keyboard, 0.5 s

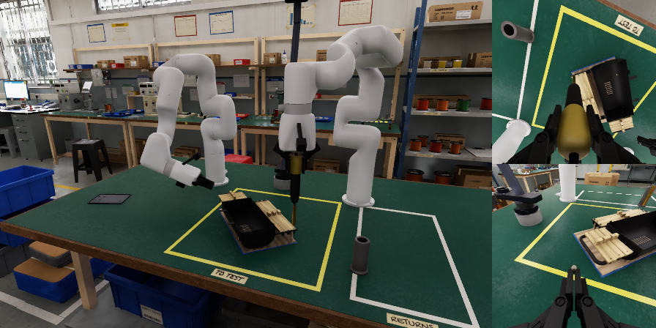R -165 445 1142, 91 42 -7, -8 0 -100, 2. L 140 269 832, 0 100 0, -100 0 4, 35. Camera 530, -1 30 95, 100 2 0

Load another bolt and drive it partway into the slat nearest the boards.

R> x2 L> a22 r10 w25 e1 x35
